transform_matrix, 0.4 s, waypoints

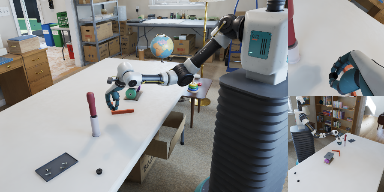R 515 -509 95, 4 19 -98, 32 -93 -16, 14, tips 15 33 124, 23 61 125, 6 63 125, -10 43 56, -22 41 51. Base. Camera 1028 495 682, -52 -74 -43, -80 59 -4
matrix: 0.945 0.324 0.043 0.515 0.311 -0.932 0.188 -0.509 0.101 -0.164 -0.981 0.095; gripper: 0.014; thumb: 0.015 0.033 0.124; index: 0.023 0.061 0.125; middle: 0.006 0.063 0.125; ring: -0.010 0.043 0.056; little: -0.022 0.041 0.051
base: 0.000 0.000 0.000

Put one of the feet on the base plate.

matrix: 0.990 -0.129 0.049 0.428 -0.134 -0.985 0.111 -0.620 0.034 -0.117 -0.993 0.105; gripper: 0.000; thumb: 0.016 0.040 0.122; index: 0.023 0.058 0.124; middle: 0.006 0.060 0.124; ring: -0.011 0.043 0.055; little: -0.021 0.041 0.051
